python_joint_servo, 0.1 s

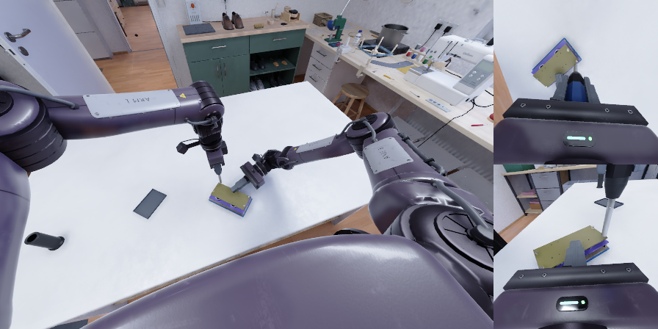R joints 74 40 -129 75 12 60 -125, 446 -81 46, -24 92 -29, 97 26 1, 0. L joints 104 0 -113 78 -71 19 78, 497 -37 156, 0 1 -100, 100 0 0, 28. Torso joints 716. Base. Camera 125 -26 658, 56 -19 -81, -33 -95 0
right.servo_j([1.286, 0.706, -2.247, 1.304, 0.213, 1.055, -2.189])
right.gripper.move(0.000)
left.servo_j([1.823, 0.008, -1.979, 1.359, -1.231, 0.325, 1.355])
left.gripper.move(0.028)
torso.move(0.716)
base.move(0.000, 0.000, 0.000)

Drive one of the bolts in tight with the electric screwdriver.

right.servo_j([1.288, 0.703, -2.255, 1.303, 0.207, 1.045, -2.191])
right.gripper.move(0.004)
left.servo_j([1.825, 0.019, -1.979, 1.367, -1.232, 0.324, 1.352])
left.gripper.move(0.000)
